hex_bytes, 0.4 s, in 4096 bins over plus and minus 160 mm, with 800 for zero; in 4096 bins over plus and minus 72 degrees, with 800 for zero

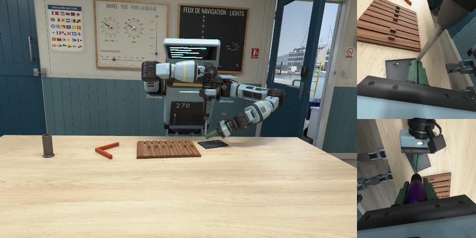R 164 240 1222, 0 100 1, 22 1 -98, 34. L 179 387 1225, -85 51 11, 3 -16 99, 2. Base. Camera 1194, 1 23 97, 100 -4 0

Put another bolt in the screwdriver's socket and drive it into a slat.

8037F67FF800800800FFF8097F380787A7FC8C4FF9800800800
